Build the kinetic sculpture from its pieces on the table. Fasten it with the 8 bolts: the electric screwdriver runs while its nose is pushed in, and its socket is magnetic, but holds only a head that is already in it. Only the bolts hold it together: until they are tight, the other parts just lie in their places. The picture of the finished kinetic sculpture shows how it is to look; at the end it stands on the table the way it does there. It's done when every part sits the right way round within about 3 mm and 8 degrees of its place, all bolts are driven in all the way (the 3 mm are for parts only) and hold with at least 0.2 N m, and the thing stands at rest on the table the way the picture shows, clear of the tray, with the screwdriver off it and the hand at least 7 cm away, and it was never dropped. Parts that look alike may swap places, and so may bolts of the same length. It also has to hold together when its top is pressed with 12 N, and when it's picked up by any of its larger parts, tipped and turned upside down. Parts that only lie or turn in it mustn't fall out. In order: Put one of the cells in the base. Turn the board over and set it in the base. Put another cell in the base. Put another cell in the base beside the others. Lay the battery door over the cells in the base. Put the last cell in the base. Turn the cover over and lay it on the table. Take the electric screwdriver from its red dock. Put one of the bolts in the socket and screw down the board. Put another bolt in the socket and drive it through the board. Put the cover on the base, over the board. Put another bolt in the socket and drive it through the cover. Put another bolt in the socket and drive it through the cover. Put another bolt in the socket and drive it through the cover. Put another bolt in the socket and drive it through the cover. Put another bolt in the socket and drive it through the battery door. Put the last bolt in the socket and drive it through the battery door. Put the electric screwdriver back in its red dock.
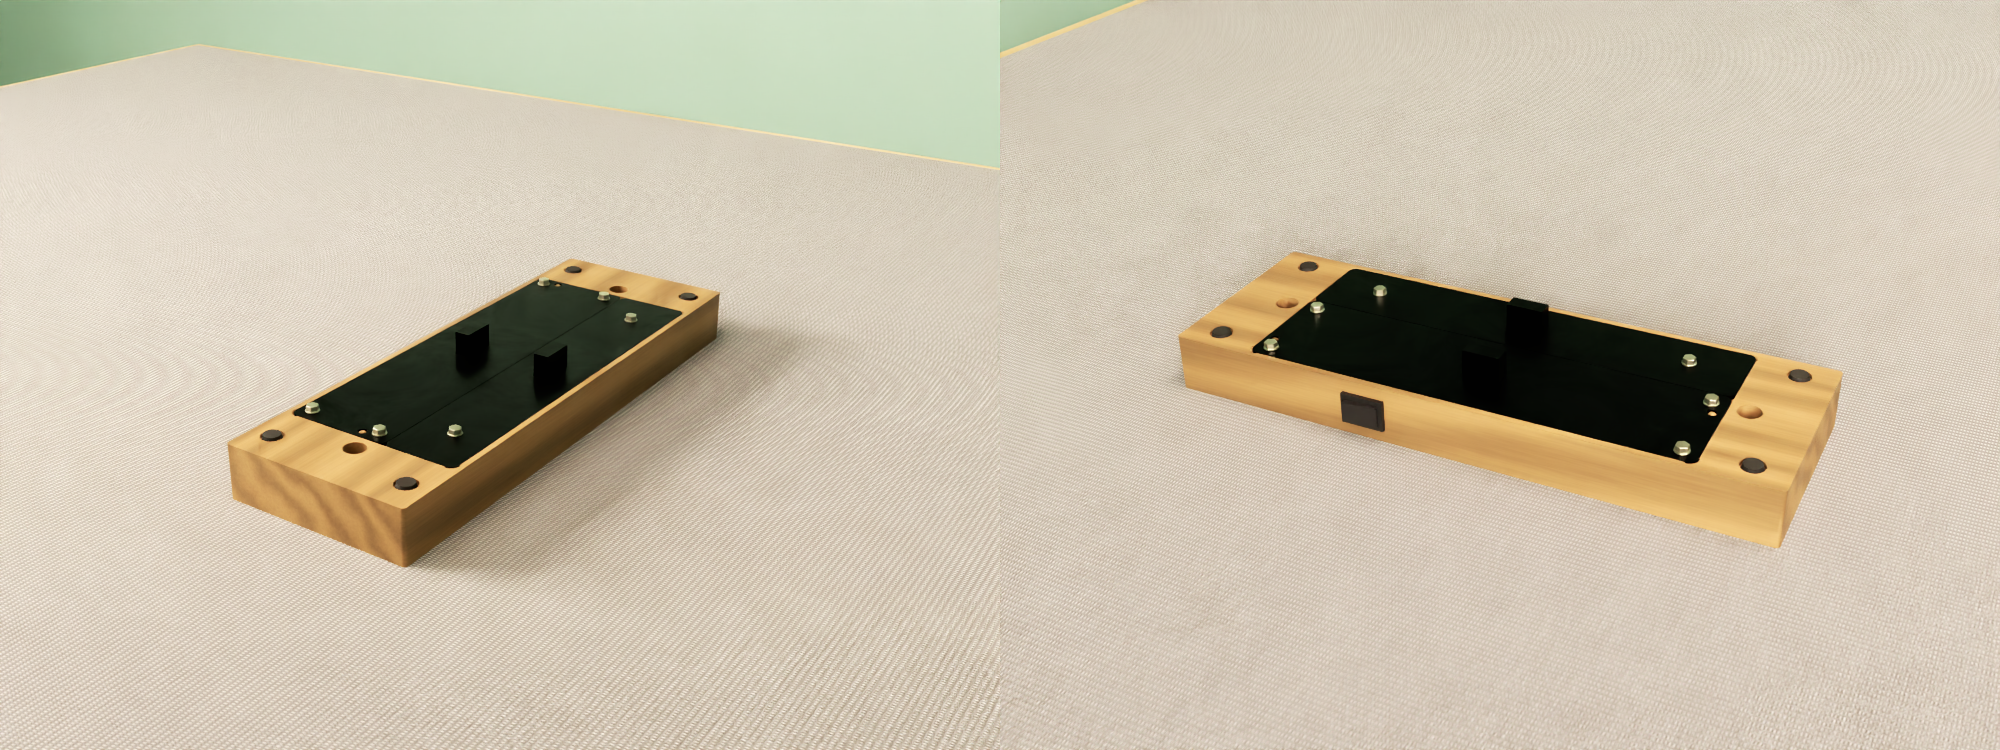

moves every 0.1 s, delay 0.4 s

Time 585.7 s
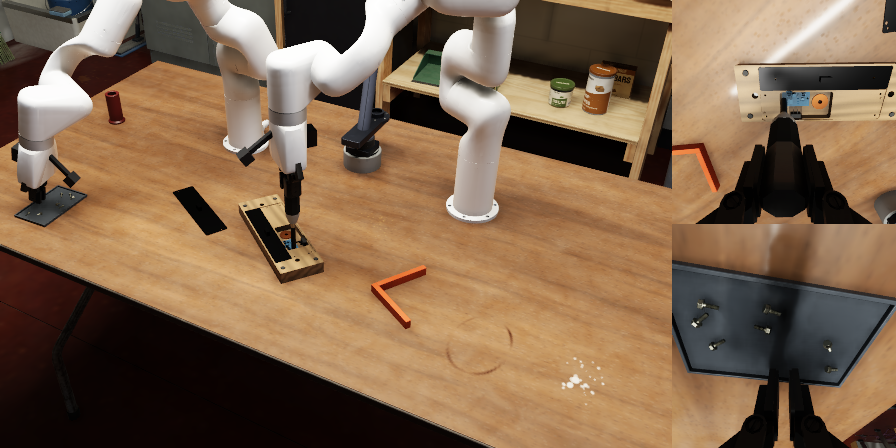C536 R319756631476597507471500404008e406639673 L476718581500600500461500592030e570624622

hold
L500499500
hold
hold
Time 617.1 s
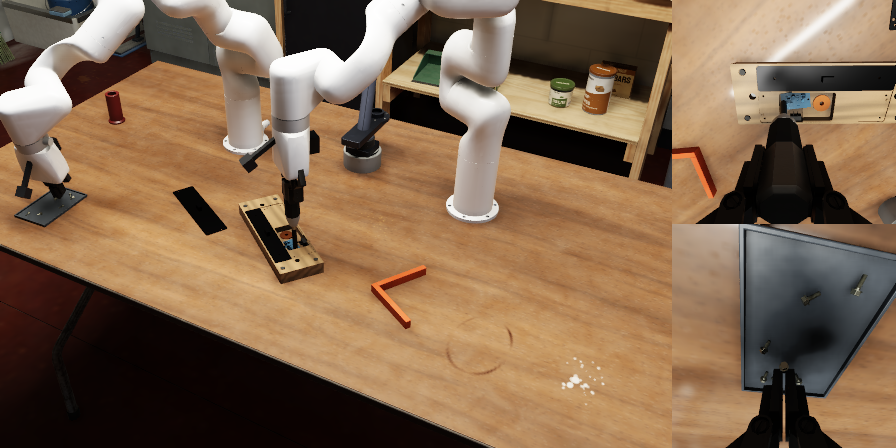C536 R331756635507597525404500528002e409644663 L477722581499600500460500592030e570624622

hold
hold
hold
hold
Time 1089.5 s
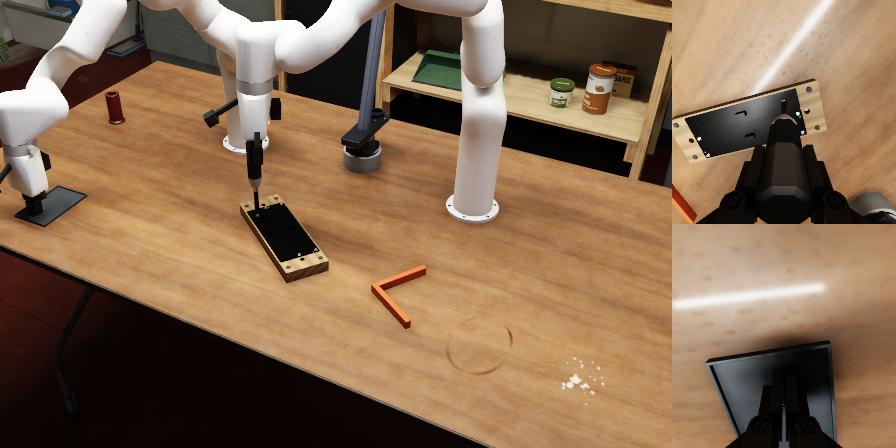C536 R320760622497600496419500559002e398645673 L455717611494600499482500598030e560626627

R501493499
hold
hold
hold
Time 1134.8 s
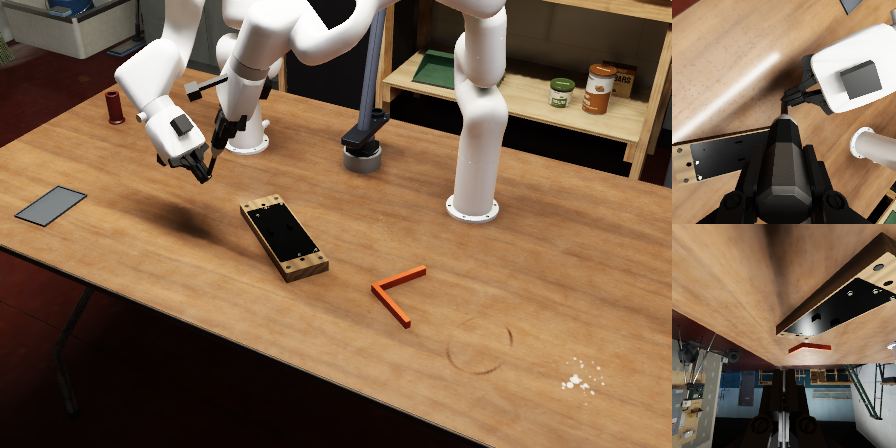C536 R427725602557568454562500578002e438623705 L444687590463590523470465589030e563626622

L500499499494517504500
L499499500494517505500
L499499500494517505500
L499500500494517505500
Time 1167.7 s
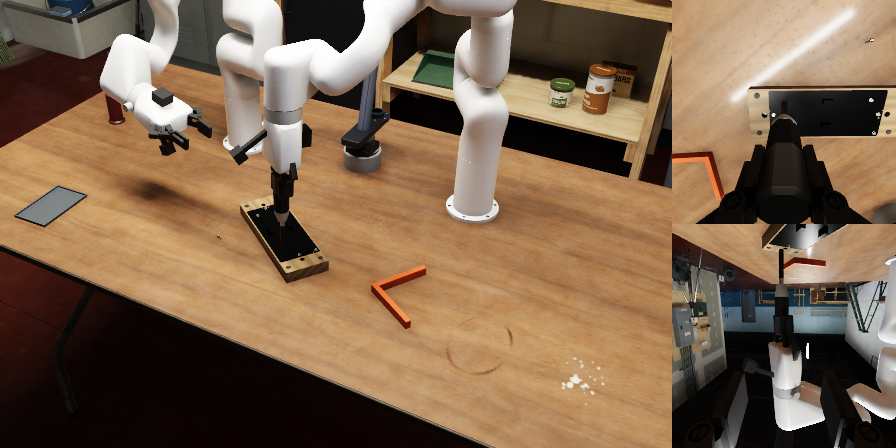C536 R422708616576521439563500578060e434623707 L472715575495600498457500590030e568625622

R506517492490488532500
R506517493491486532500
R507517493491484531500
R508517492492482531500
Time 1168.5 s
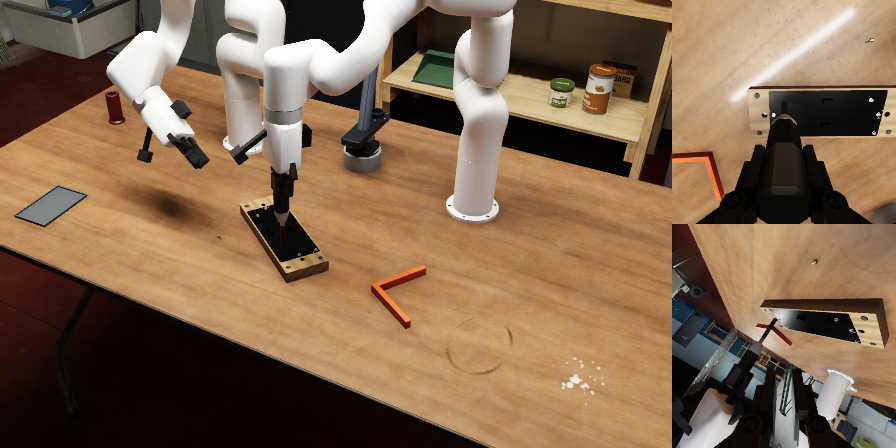C536 R424722613563560451516552584012e439623710 L472715575495600498457500590030e568625621

R506516493498475526500
R508516493499473525500
R508516494501473523500
R507516493503472522500
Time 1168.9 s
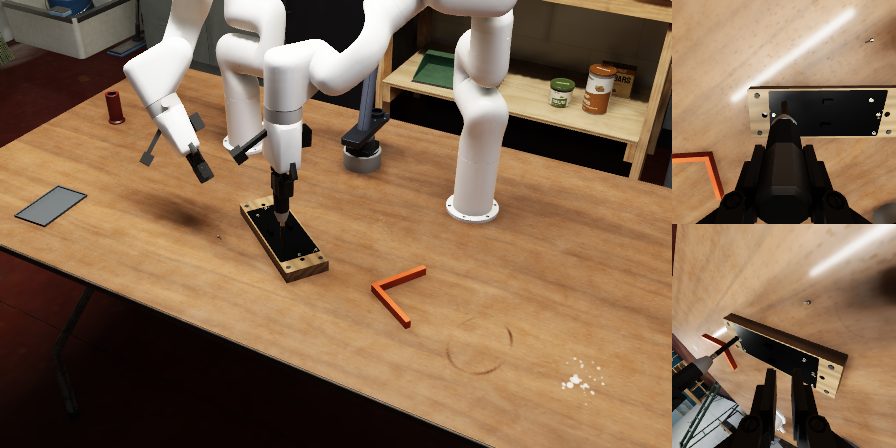C536 R427730609547580464466555576012e440623710 L472715575495600498457500590030e568625621

R506517493505471521500
R505517494506470520500
R505518495507471518500
R506518495507473516500
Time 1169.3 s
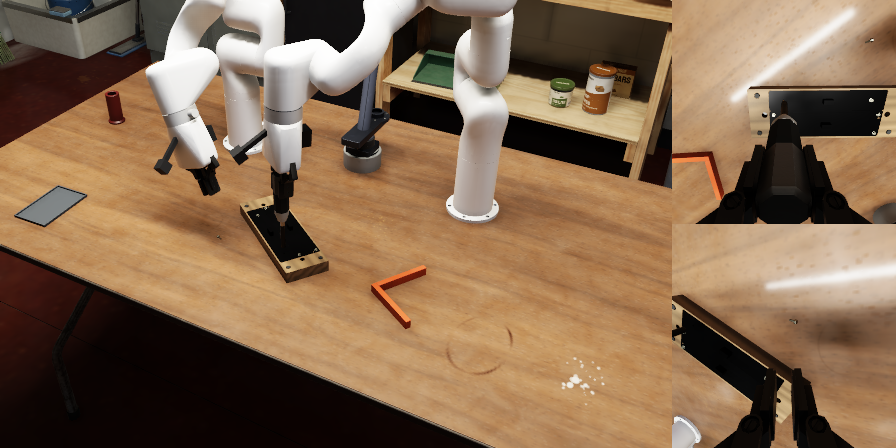C536 R429736606528594478423535553012e440623705 L472715575495600498457500590030e568625622

R504519495506482510500
R503517496503491505500
R500511499
R501504499
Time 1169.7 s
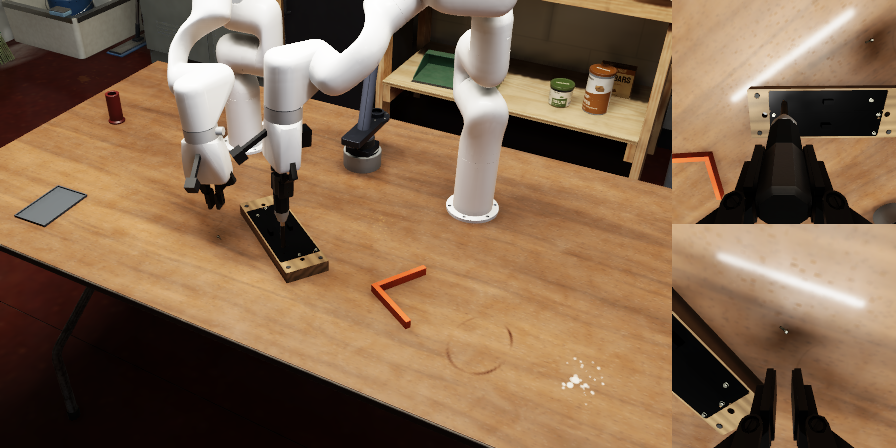C536 R432744604507600495402507517012e437624695 L472715575495600498457500590030e568625621

R500501500500500500500
hold
hold
hold
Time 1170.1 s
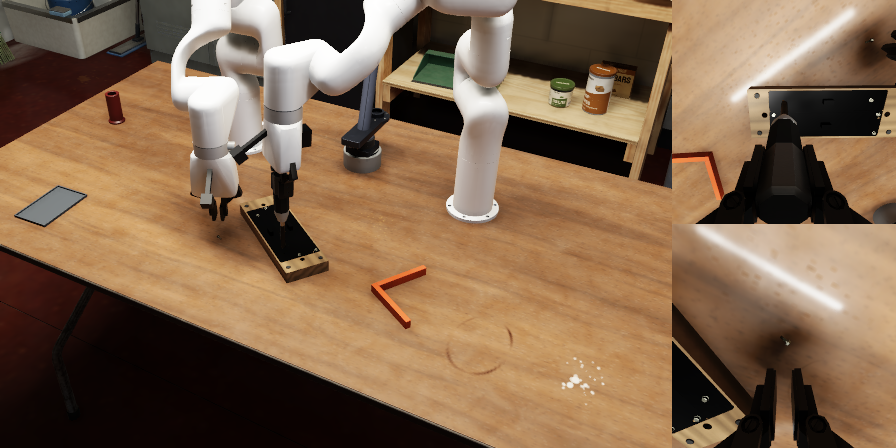C536 R433750602500600500400500504012e434626687 L472715575495600498457500590030e568625622

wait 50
R500499500
R500495499500501500500
R500491497500503500500
R501491495500512500500
R502494496500522500500
R502496495500529499500
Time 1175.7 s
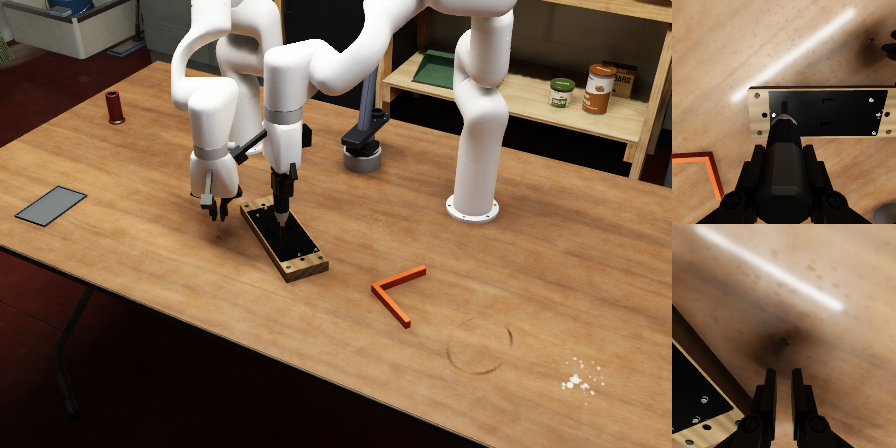C536 R433750602500600500400500504012e434626687 L472715575495600498457500590030e568625622

R502498495500531499500
R502500495500533499500
R503501494500533499497
R502501494500533499500
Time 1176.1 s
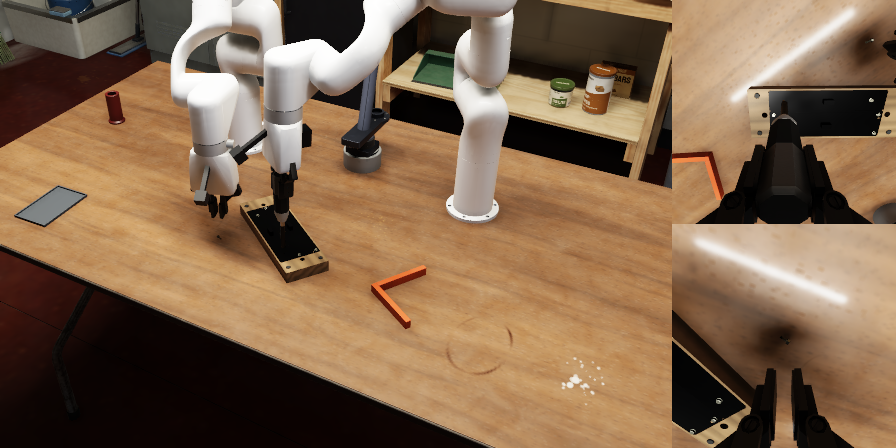C536 R433747601500600500402500522012e435626688 L472715575495600498457500590030e568625622

R502503495500533499500
R501505496500533499500
R502505497500533499500
R502505497500532499500
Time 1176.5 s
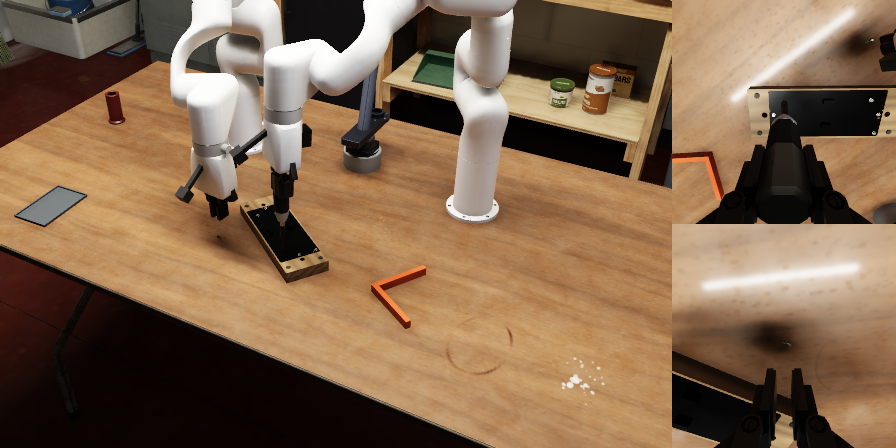C536 R434746599502600499423502564012e434626686 L472715575495600498457500590030e568625622

R501506498501533499500
R500507499501533499500
R501506498500533499500
R499507499501533499500
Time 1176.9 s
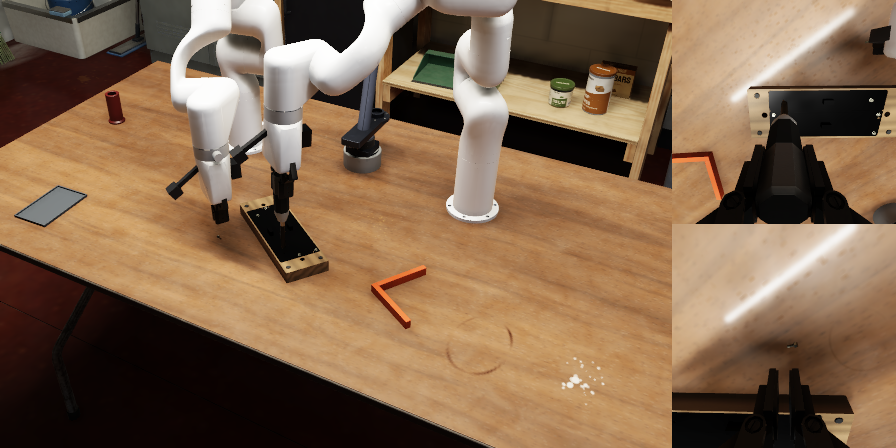C536 R435748597503600498462503593009e434627684 L472715575495600498457500590030e568625622

R501508500501533499500
R501508499501531499500
R501509500500529499500
R501512501500519499500
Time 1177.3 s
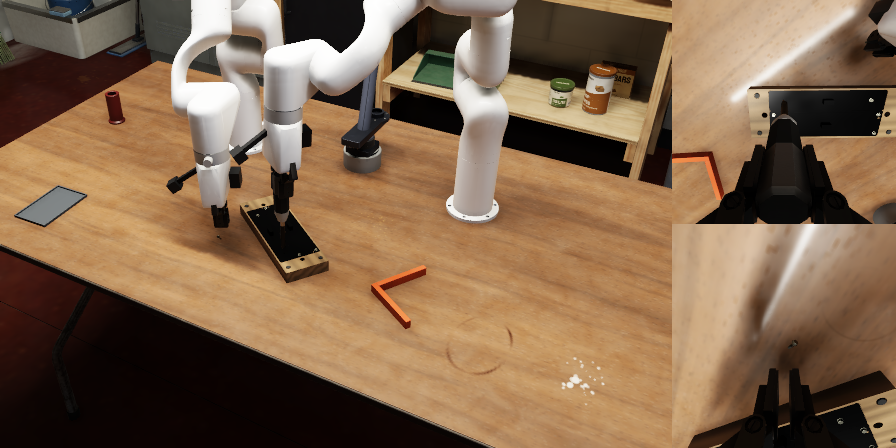C536 R435750596503600498510502599009e434627682 L472715575495600498457500590030e568625622

R500514501
R501510500
hold
hold
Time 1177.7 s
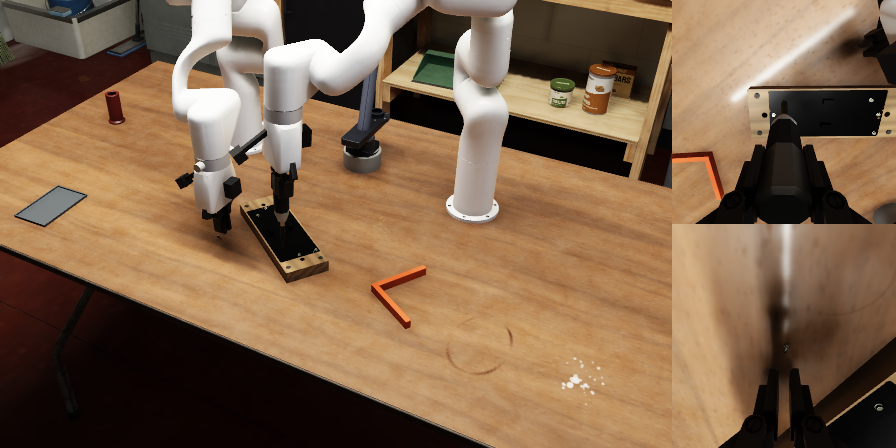C536 R436754596504600497553500585008e434628679 L472715575495600498457500590030e568625622

hold
hold
hold
hold
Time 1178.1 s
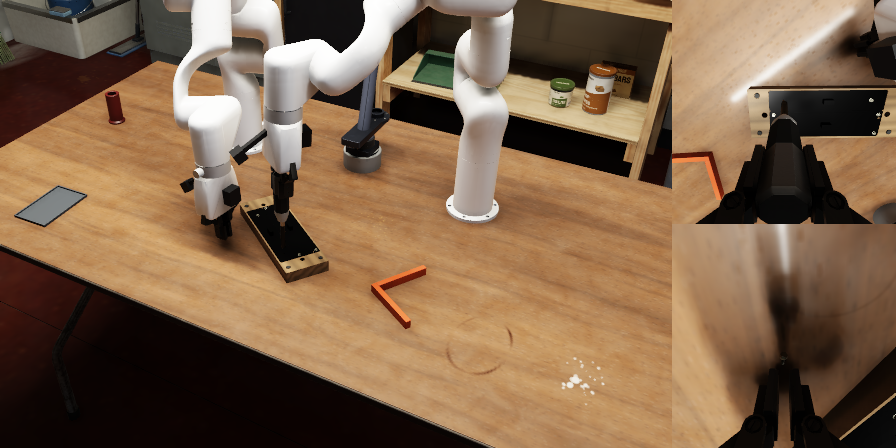C536 R436758596504600497559500581009e434629677 L472715575495600498457500590030e568625622

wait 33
R500501500500501500500
R499501500500503500500
R499502500500506500500
R499502499500508500500
R500502499500508500500
R499501498500506500500
R500502499500503500500
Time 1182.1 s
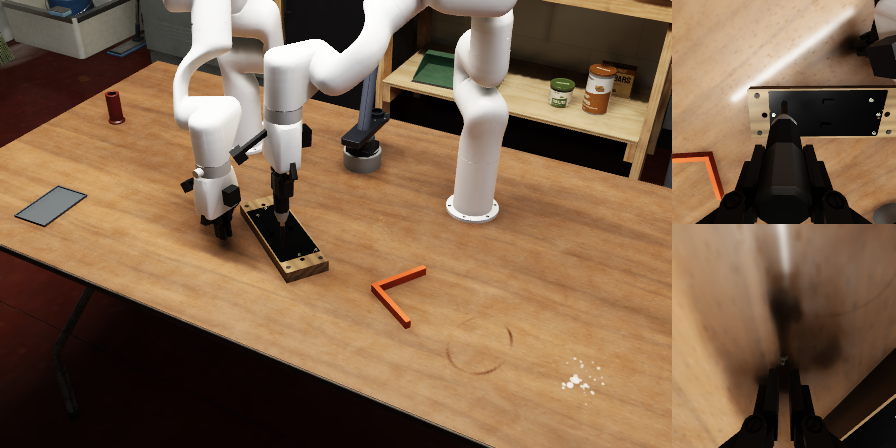C536 R435758596504600497561500579009e434630677 L472715575495600498457500590030e568625622

R500505500
R501506500
R501504500
R501502500
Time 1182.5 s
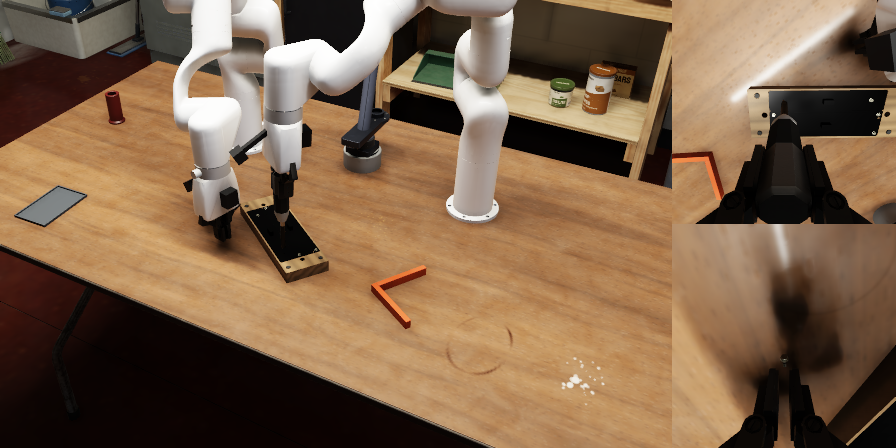C536 R435759595504600497569500573009e434630676 L472715575495600498457500590030e568625622

R500502500
R500503501
hold
R500502501500500500495
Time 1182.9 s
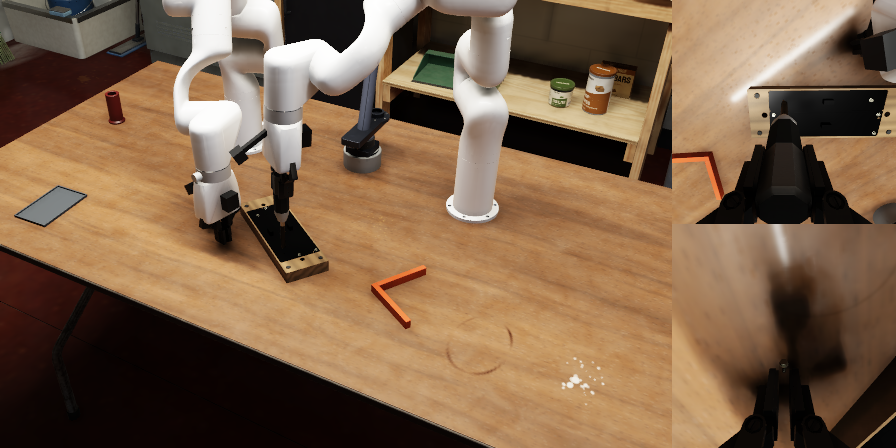C536 R435761595504600497569500573008e434631674 L472715575495600498457500590030e568625622

hold
R499502501500500500492
hold
hold
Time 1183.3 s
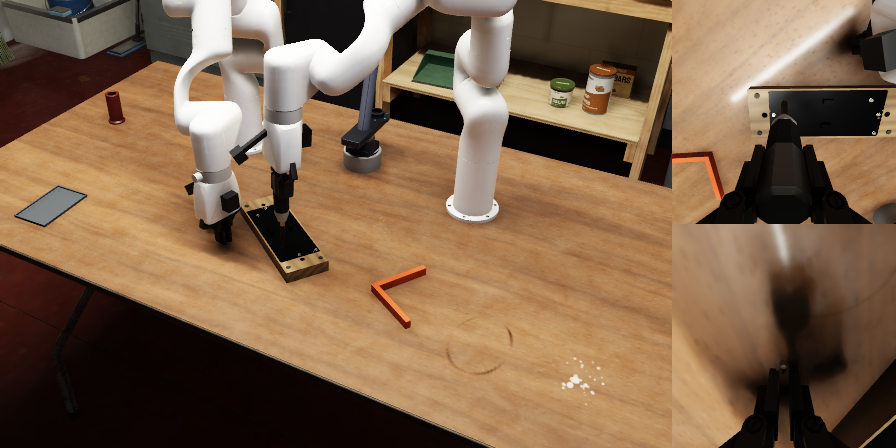C536 R435761595504600497569500573008e434631674 L472715575495600498457500590030e568625622

R499502500
hold
R500501500
R500498500
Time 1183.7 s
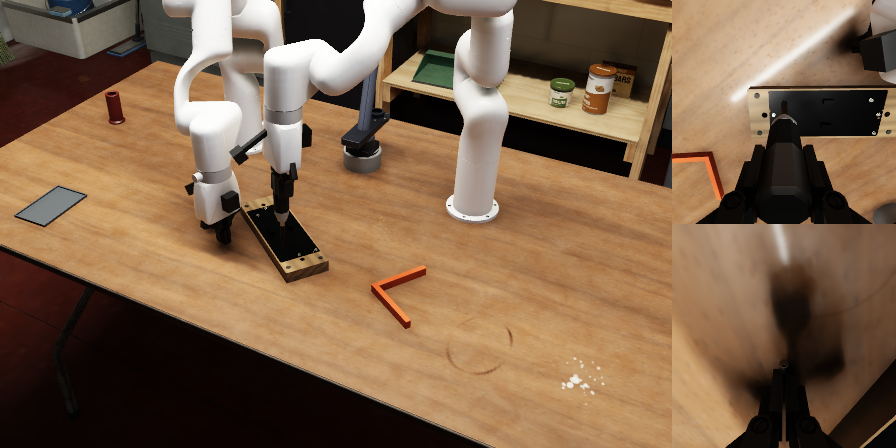C536 R436761595504600497569500573002e434631674 L472715575495600498457500590030e568625622

R500495500
R500492499
R500491499
R499491500
R499493500
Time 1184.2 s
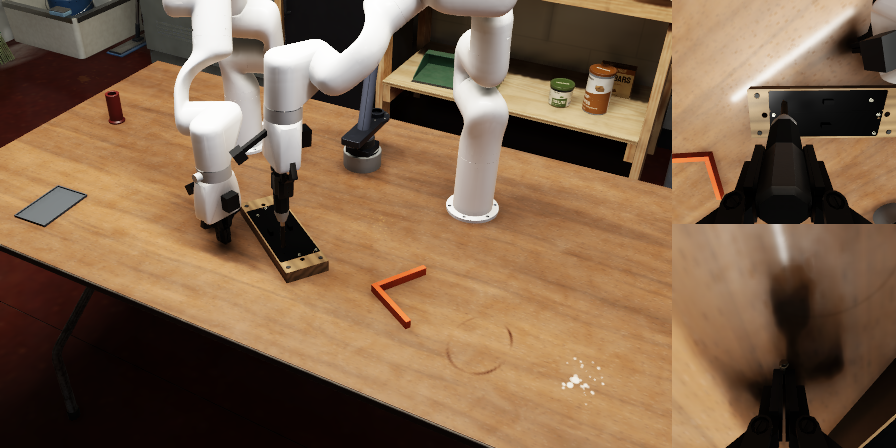C536 R436761596504600497569500573002e434631674 L472715575495600498457500590030e568625622

hold
hold
hold
hold
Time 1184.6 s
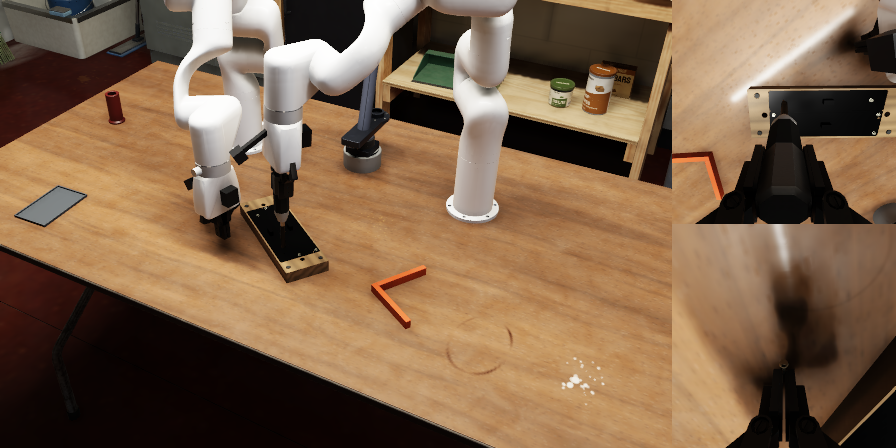C536 R435757595504600496569500573002e434629677 L472715575495600498457500590030e568625621

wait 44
R500497500
R500491501
R501485500499496499500
R501483501497485498500
R500485501495475497500
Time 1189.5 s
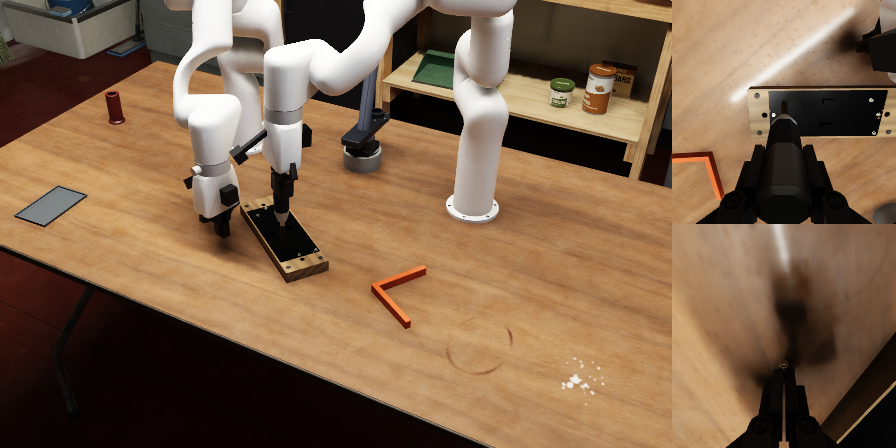C536 R435757595504600497569500573002e434629677 L472715575495600498457500590030e568625622

R499488501493470496500
R499489501492467496500
R499489501491466496500
R498489500490467497500
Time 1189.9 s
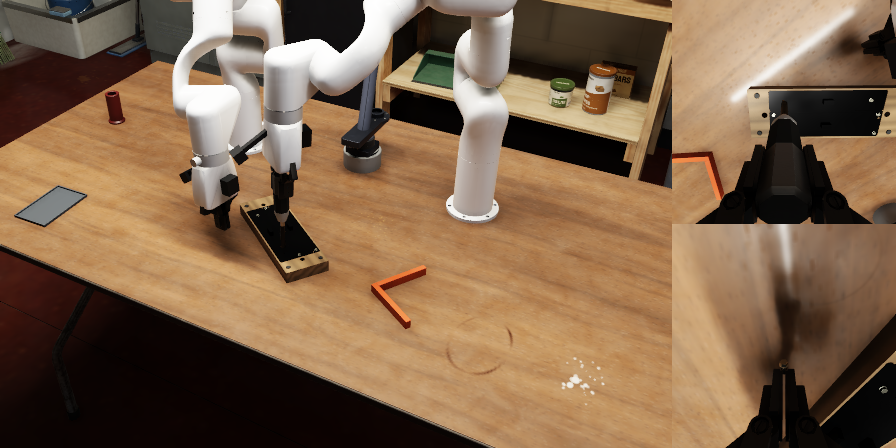C536 R436751596506600494558501582002e435627682 L472715575495600498457500590030e568625621

R496491501489467498500
R496491501487466499500
R497491502487467499500
R498491502486468500500 L500496500
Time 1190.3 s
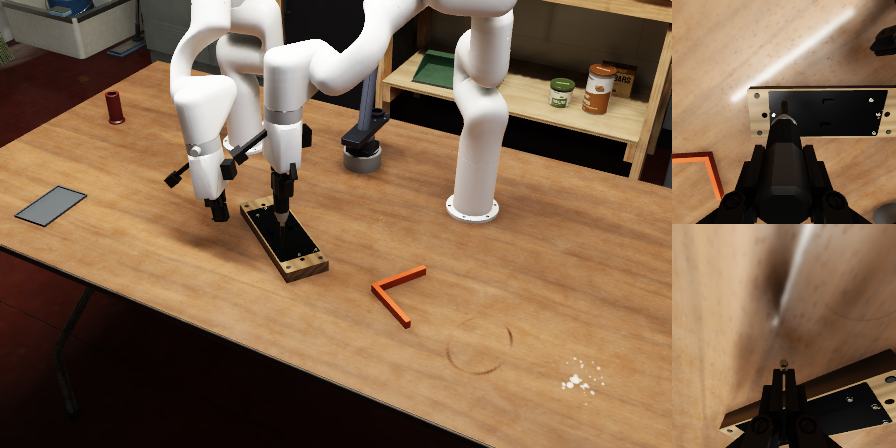C536 R435746596516598487514510598002e435626687 L472715575495600498457500590030e568625622

R497490502485467501500 L499490500
R497490503485468501500 L495479502501504502500
R497491503484468502500 L488467505504513506500
R496492503483469503500 L481459508506522510500
